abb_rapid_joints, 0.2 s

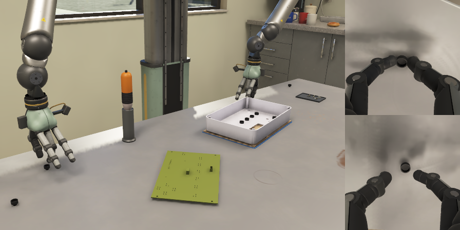R joints 51 84 -117 69 -25 16 74, 231 -705 45, 1 1 -100, 98 21 2, 30, tips 0 -25 145, 23 103 129, 0 23 146, -23 103 129. L joints 42 64 -117 120 -23 -47 45, 169 278 19, 1 -2 -100, -26 97 -2, 13, tips 0 15 145, 23 -97 133, 0 -15 146, -23 -98 133. Torso joints 885. Base. Camera 1172 -986 514, -73 58 -35, 62 78 1
T_ROB_R: MoveAbsJ [51.5,83.9,-116.6,68.8,-25.0,15.7,73.6], vmax, fine, tool0;
T_ROB_R: g_MoveTo 30.1;
T_ROB_R: Set_thumb [0.0,-24.8,145.0];
T_ROB_R: Set_index [23.0,102.7,129.0];
T_ROB_R: Set_middle [0.0,23.0,146.4];
T_ROB_R: Set_ring [-23.0,102.5,129.0];
T_ROB_L: MoveAbsJ [42.0,64.4,-117.4,120.5,-23.4,-46.7,44.6], vmax, fine, tool0;
T_ROB_L: g_MoveTo 13.0;
T_ROB_L: Set_thumb [0.0,15.2,144.6];
T_ROB_L: Set_index [23.0,-97.5,133.1];
T_ROB_L: Set_middle [0.0,-15.4,146.3];
T_ROB_L: Set_ring [-23.0,-97.6,133.3];
Set_torso [884.7];
Set_base [0.0,0.0,0.0];

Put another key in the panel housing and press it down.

T_ROB_R: g_MoveTo 30.2;
T_ROB_R: Set_thumb [0.0,-24.9,145.0];
T_ROB_R: Set_index [23.0,102.6,129.1];
T_ROB_R: Set_middle [0.0,22.7,146.3];
T_ROB_R: Set_ring [-23.0,102.6,128.9];
T_ROB_L: g_MoveTo 0.0;
T_ROB_L: Set_thumb [0.0,11.5,143.5];
T_ROB_L: Set_index [23.0,-93.5,136.0];
T_ROB_L: Set_middle [0.0,-9.9,144.6];
T_ROB_L: Set_ring [-23.0,-92.1,137.3];
Set_base [0.1,0.0,0.0];
